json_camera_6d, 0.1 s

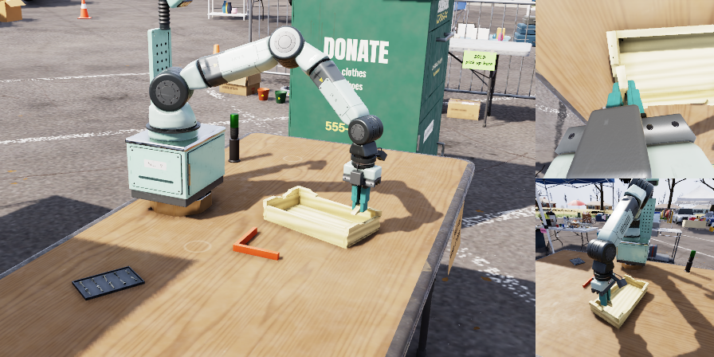R 259 78 1792, -2 94 34, -84 -20 51, 13. Camera 770, 2 -94 -34
{"arm": {"position": [0.259, 0.078, 1.792], "rotation": [-0.545, 0.277, -0.791, -0.838, -0.204, 0.506], "gripper": 0.013}}

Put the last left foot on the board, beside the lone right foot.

{"arm": {"position": [0.291, 0.081, 1.814], "rotation": [-0.628, 0.260, -0.734, -0.778, -0.224, 0.587], "gripper": 0.000}}
